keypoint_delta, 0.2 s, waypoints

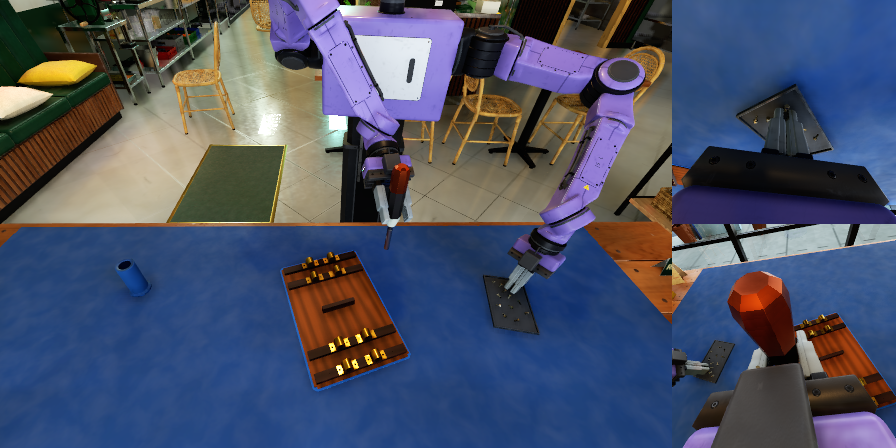R 128 402 467, 15 50 -85, -98 0 -17, 36. L 449 616 459, -20 97 -15, 61 0 -79, 5. Base. Camera 634, 1 68 74, 100 -2 0

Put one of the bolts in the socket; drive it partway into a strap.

R500499501490500497510500501 L501499501502500496497500503
